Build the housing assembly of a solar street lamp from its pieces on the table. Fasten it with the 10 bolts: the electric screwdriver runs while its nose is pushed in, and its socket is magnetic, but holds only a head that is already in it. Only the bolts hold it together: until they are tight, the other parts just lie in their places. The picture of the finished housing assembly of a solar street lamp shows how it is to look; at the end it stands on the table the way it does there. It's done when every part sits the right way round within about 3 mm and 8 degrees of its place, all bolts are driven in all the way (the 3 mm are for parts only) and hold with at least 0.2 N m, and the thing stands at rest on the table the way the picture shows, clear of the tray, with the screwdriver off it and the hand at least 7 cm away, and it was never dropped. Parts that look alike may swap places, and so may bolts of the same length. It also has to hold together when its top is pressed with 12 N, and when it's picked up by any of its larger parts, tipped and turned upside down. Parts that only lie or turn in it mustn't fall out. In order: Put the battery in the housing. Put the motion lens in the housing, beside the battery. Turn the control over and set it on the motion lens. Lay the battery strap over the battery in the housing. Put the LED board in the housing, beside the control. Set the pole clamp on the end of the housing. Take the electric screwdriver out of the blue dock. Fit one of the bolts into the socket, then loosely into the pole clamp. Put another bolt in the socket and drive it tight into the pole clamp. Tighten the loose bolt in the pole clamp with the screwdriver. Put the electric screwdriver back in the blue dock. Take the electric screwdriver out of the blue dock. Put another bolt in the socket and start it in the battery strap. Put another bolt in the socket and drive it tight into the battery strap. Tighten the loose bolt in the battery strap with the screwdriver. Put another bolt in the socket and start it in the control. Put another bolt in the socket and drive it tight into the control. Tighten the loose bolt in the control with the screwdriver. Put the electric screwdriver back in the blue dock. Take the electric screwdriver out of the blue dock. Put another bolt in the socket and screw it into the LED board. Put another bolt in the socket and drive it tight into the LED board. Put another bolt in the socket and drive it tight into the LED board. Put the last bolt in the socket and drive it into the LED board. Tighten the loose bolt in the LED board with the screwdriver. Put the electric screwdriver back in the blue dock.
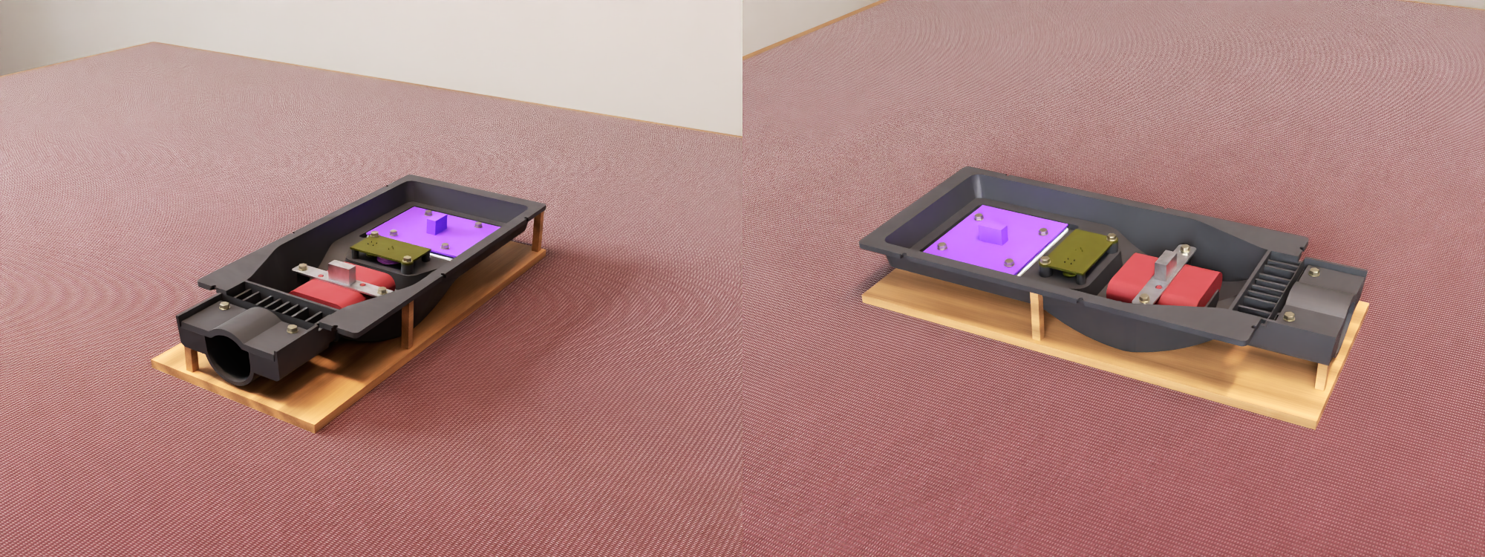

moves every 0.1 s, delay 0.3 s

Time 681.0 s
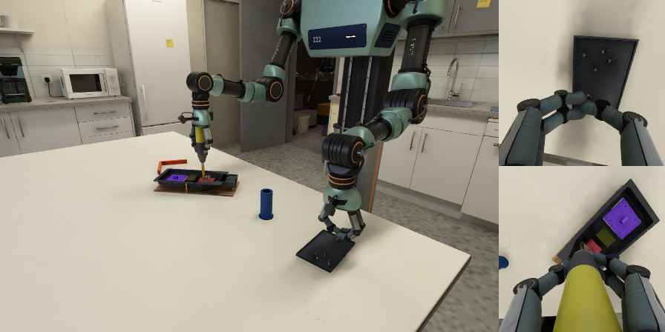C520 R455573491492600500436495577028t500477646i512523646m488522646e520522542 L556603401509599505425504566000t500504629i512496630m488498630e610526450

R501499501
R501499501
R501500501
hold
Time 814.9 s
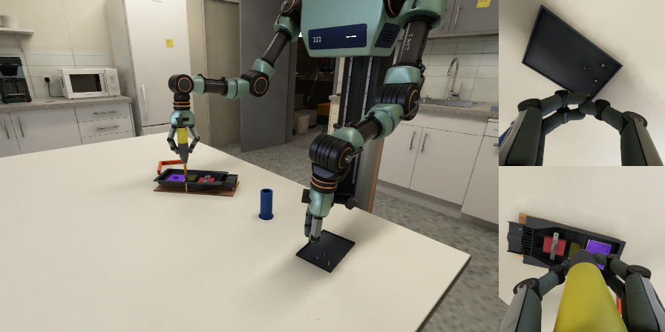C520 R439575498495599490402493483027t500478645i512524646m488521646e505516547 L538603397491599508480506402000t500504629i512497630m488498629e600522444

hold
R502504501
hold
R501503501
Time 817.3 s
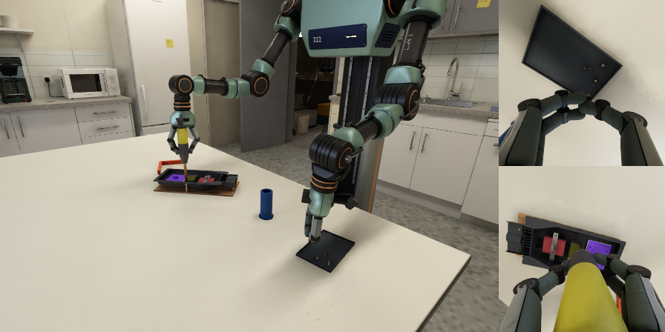C520 R439575497495599490402493483027t500478645i512524646m488521646e505516547 L538603397491599508480506402000t500504629i512497630m488498629e600522444

R522505505497500517500
R521506504497500517500
R520507504497500516500
R515505503498500513500
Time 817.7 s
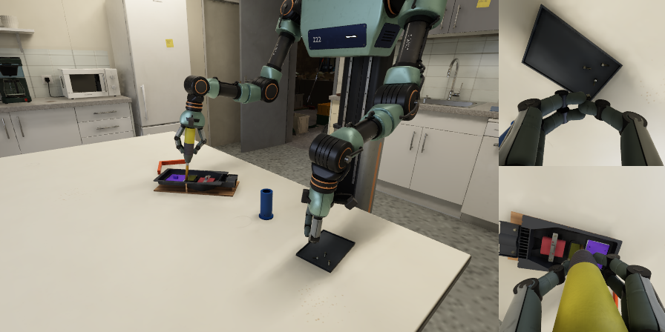C520 R444576498478597487404476483027t500478645i512524646m488521646e516523552 L538603397491599508480506402000t500504629i512497630m488498629e600522444

R510503503499500509500
R505498501m500486496
R501493501500500502500
R499492500
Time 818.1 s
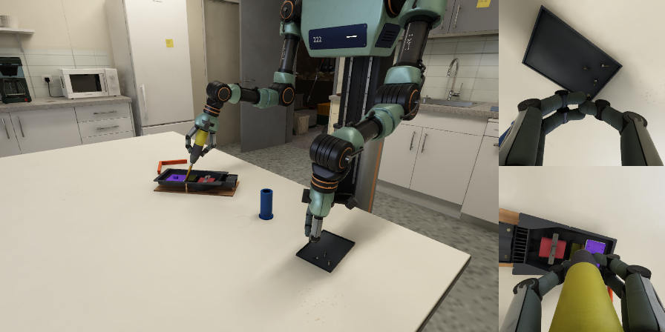C520 R450577499458589484412456484027t500478645i512524646m488521646e534528557 L538603397491599508480506402000t500504629i512497630m488498629e600522444

hold
R502496500
hold
hold
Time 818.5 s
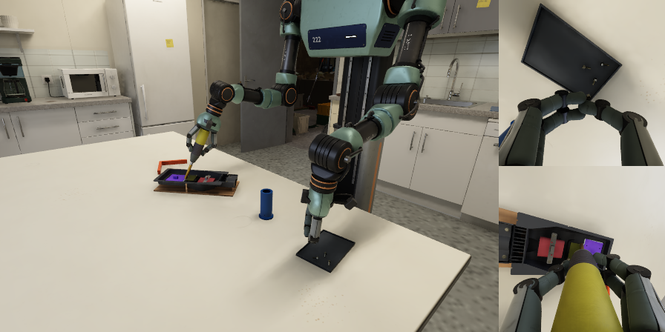C520 R450576499456588484413454484028t500477646i512524646m488521646e537529557 L538603396491599508480506402000t500504629i512497630m488498629e600522444

R501498501
hold
hold
hold
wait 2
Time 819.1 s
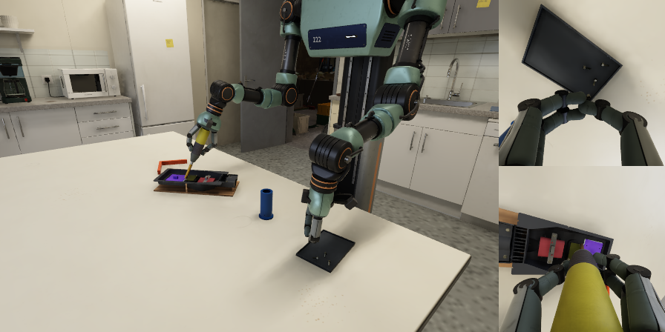C520 R450576499456588484413454484028t500477646i512524646m488521646e537529557 L538603397491599508480506402000t500504629i512497630m488498629e600522444

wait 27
R499494500500500498500
R496488500501500494500
R492483500501500492500m500486495
R491481500502500491500
R492483499502500492500
R494486500501500494500
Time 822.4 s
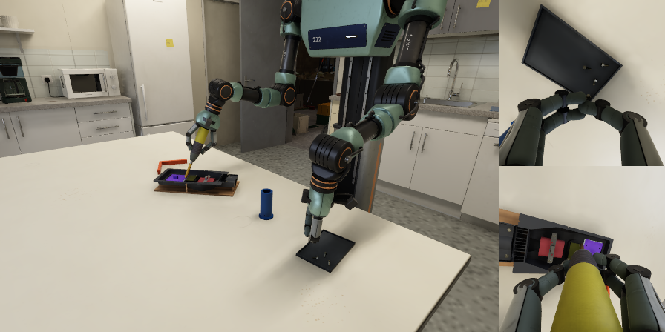C520 R450574499459590485411457484028t500477646i512523646m488521646e535528556 L538603397491599508480506402000t500504629i512497630m488498629e600522444

R498491500500500496500
R500494501
hold
hold
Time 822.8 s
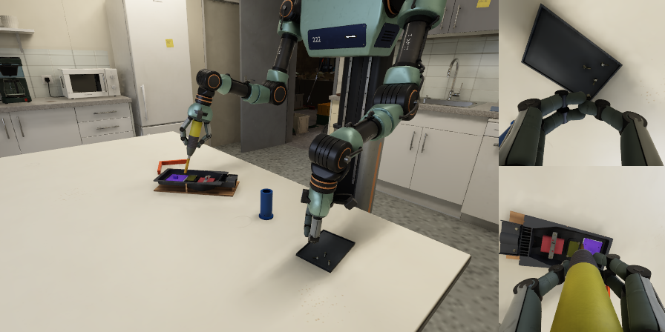C520 R447569499468594487407466483028t500477646i512524646m488521646e525526554 L538603397491599508480506402000t500504629i512497630m488498629e600522444

hold
hold
B499501500
B496507500
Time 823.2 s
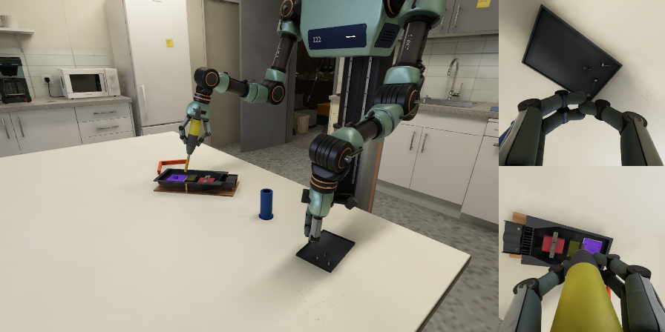C520 R446567499470595487407468483028t500477646i512524646m488521646e523525554 L538603397491599508480506402000t500504629i512497630m488498629e600522444

B491518500
B485530500
B479541500
B474550501
B472555501
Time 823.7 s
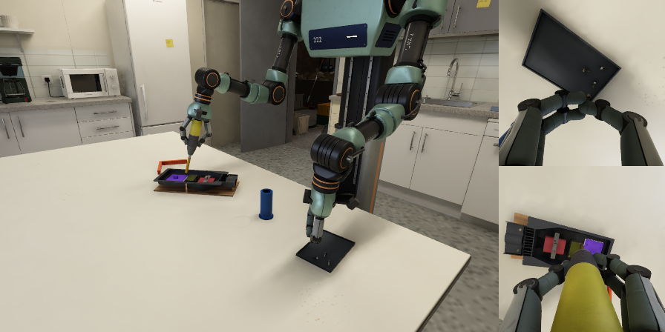C520 R448568498471595486406469483028t500477646i512524646m488521646e526525553 L540603396491599508480506402000t500504629i512497630m488498629e603522443

B470559501
B469561500
B470560500
B472554500
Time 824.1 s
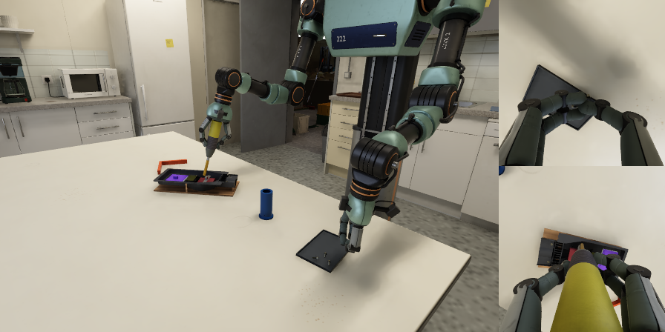C520 R469567488470595486407468483028t500477646i512524646m488521646e546526544 L561603386491599508480506402000t500504629i512497630m488498629e623523434

B475548501
B479540501
B485530500
B490519500
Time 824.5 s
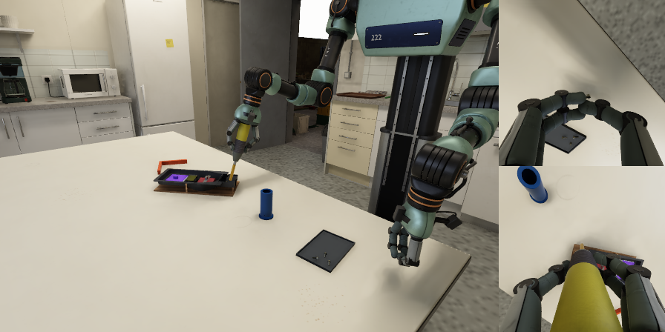C520 R491567478470595487407468483028t500477646i512524646m488521646e570525532 L583603376491599508480506402000t500504629i512497630m488498629e647522423

hold
hold
Ri500478492
hold
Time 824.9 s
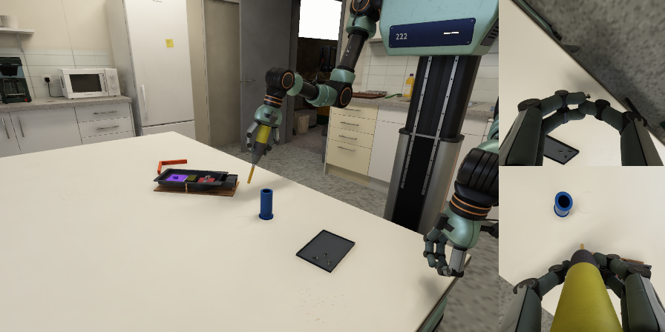C520 R508567470470594487407468483028t500477646i512524646m488521646e584525526 L600603368491599508480506402000t500504629i512497630m488498629e661522417

hold
hold
R503497500
hold
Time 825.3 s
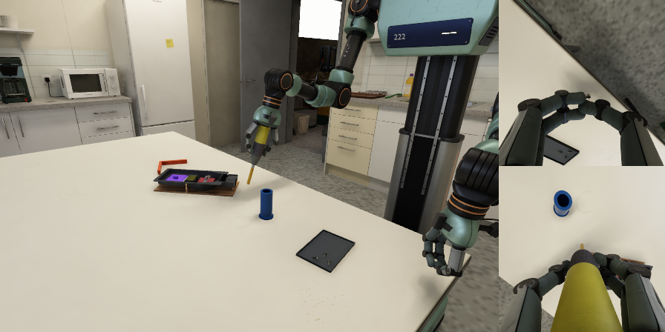C520 R507568471471595486407469483028t500477646i512524646m488521646e584525526 L599603369491599508480506402000t500504629i512497630m488498629e661522417

hold
hold
hold
hold
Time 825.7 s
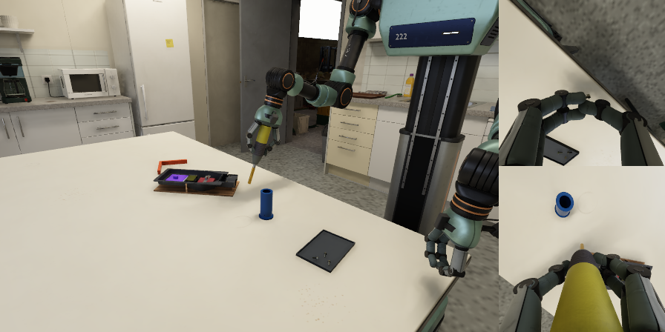C520 R508567471470595486407468483028t500477646i512524646m488521646e584525526 L600603369491599508480506402000t500504629i512497630m488498629e662522417

hold
R503495497500502498500
R505492491500504495500
R508487485500507492500
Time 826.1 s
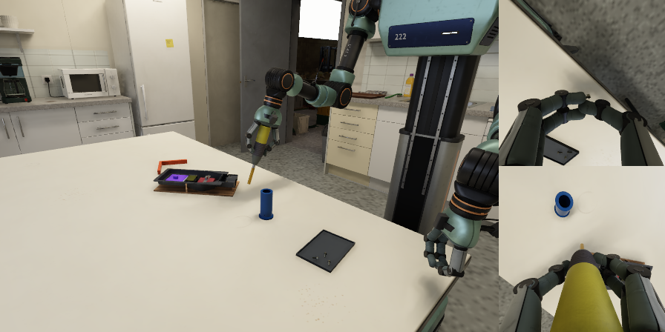C520 R508568471470595486407468483028t500477646i512524646m488521646e584525526 L599603369491599508480506402000t500504629i512497630m488498629e662522417

R511485481500510490500
R512483478500511489500
R511482477501512489500
R510483478501511489500
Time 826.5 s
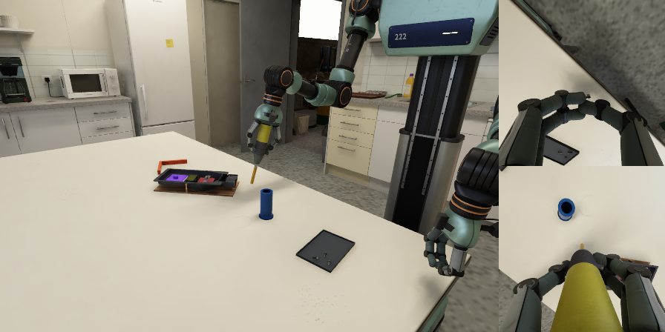C520 R509565467476596488404474488028t500477646i512524646m488521646e582524522 L599603369491599508480506402000t500504629i512497630m488498629e662522417

R509486481501509491500
R506492486501506494500
R503496488
R501498492
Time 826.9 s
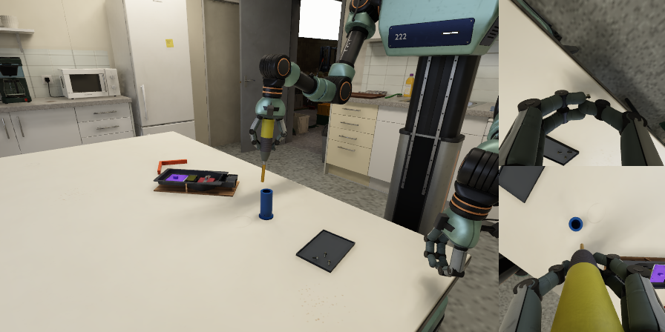C520 R514559458489599492401489504027t500478646i512524646m488521646e577519510 L599603369491599508480506402000t500504629i512497630m488498629e662522417

hold
hold
hold
hold
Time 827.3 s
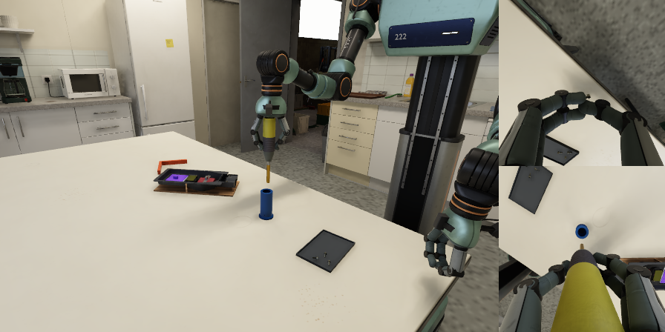C520 R515558452494600493401495509027t500478646i512524646m488521646e576516505 L599603369491599508480506402000t500504629i512497630m488498629e662522417

hold
R501498501
hold
Rm500485495
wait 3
R500498498
R499497489499500500500
R498499481
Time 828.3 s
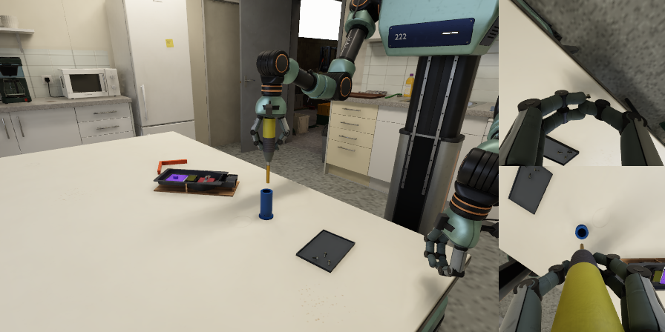C520 R515558452494600493401495509027t500478646i512524646m488521646e576516505 L599603369491599508480506402000t500504629i512497630m488498629e662522417

R497506481
R498516487499500500500
R499524494
R499527499
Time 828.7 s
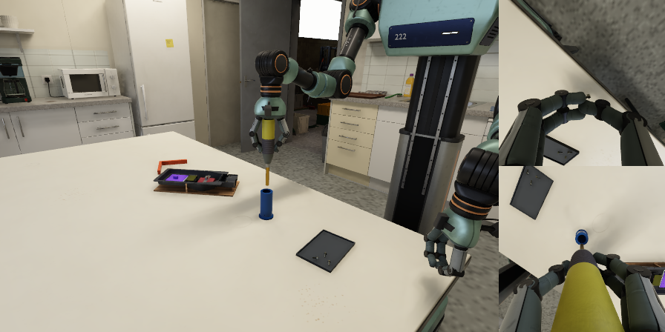C520 R514559447494600492401495509027t500478646i512524646m488521646e575514502 L599603369491599508480506402000t500504629i512497630m488498629e662522417

R500528501
R500527501
R501524500
R501518501
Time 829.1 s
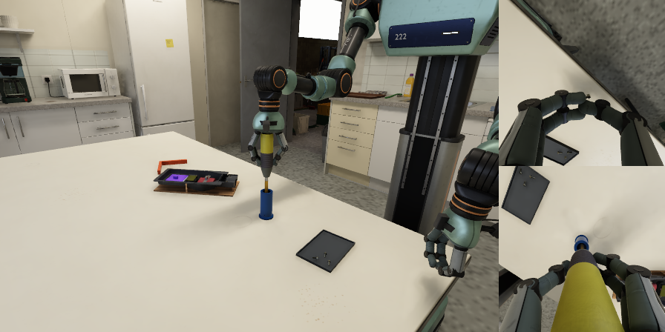C520 R513569444495600492400495509027t500478646i512524646m488521646e574513501 L599603369491599508480506402000t500504629i512497630m488498629e662522417

R501511501
R501507501
R501505501
R501504501
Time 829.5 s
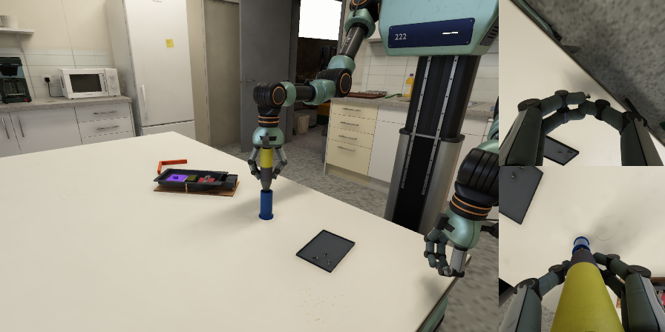C520 R513579444495600492401495509027t500478646i512524646m488521646e574513501 L599603369491599508480506402000t500504629i512497630m488498629e662522417

hold
hold
hold
hold
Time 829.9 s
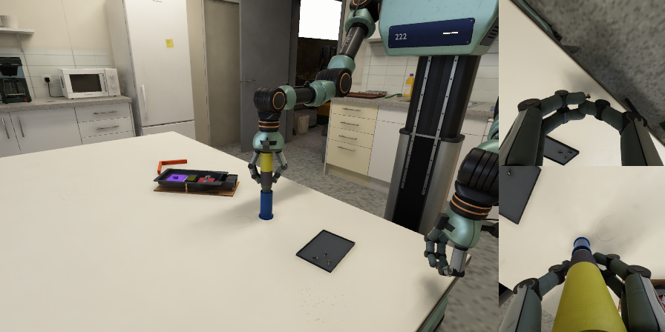C520 R513582444495599491400495509027t500478646i512524646m488520646e573513501 L600603369491599508480506402000t500504629i512497630m488498629e662522417

R500499501
R500500501t500517494i500484495m500490497
Rt500505499i500495499m500497499
Rt500499500i500501500m500501500
Rt500498500i500502500m500502500
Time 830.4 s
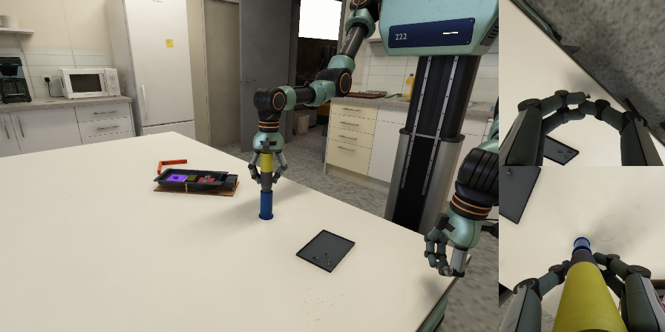C520 R513582444495599491400496509028t500477646i512524646m488520646e573513501 L599603369491599508480506402000t500504629i512497630m488498629e662522417

Rt500498500i500504500m500504500
Rt500496500i500504500m500506500
Rt500487499i500512500m500513500
Rt500487499i500508500
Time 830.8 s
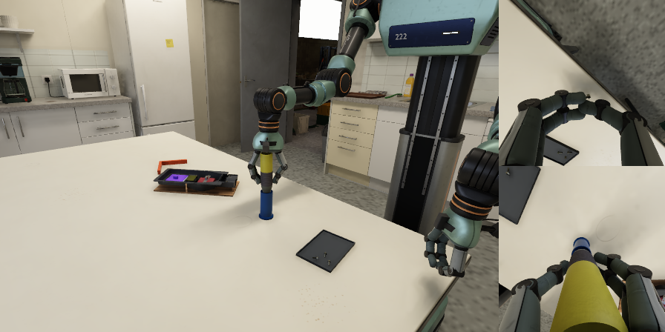C520 R513582444495599491401495509032t500475646i512525646m488522646e573513501 L600603369491599508480506402000t500504629i512497630m488498629e662522417

Rt500493499
Rt500499500i500502500
Lm500503499
R501497501
